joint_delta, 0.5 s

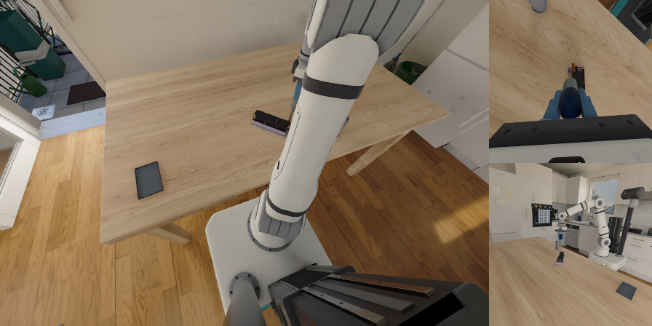R joints 35 14 104 0 62 104, 452 -274 966, 0 0 -100, -66 75 0, 29. Torso joints 380. Base. Camera -13 126 1396, 48 -18 -86, -35 -94 0

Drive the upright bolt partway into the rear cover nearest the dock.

R500499500500501500471
